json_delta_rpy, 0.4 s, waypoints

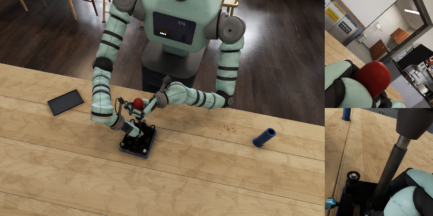R 522 -2 804, -41 17 -90, 39 92 -1, 3, tips 13 29 104, 13 52 105, 5 38 53. L 530 -44 1003, 21 -97 10, -97 -20 11, 0, tips 13 -48 96, 16 -30 99, 4 -31 98. Base. Camera 846 158 1554, -53 -12 -84, -32 94 7

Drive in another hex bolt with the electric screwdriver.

{"right": {"position": {"x": 0.3, "y": 0.1, "z": -0.6}, "grip": 0.00, "thumb": {"thumb_x": 0.7, "thumb_y": 8.1, "thumb_z": -2.0}, "index": {"index_x": 1.2, "index_y": -7.5, "index_z": -1.8}, "middle": {"middle_x": 0.0, "middle_y": 0.0, "middle_z": -0.1}}, "left": {"position": {"x": -0.2, "y": 0.6, "z": -4.0}, "rotation": {"roll": -0.3, "pitch": 0.0, "yaw": 0.0}, "thumb": {"thumb_x": 8.0, "thumb_y": -17.1, "thumb_z": -11.1}, "index": {"index_x": -2.0, "index_y": 14.0, "index_z": -10.0}, "middle": {"middle_x": -0.3, "middle_y": -0.2, "middle_z": -0.4}}, "base": {"forward": 0.0, "left": -0.1, "turn_left": 0.0}}
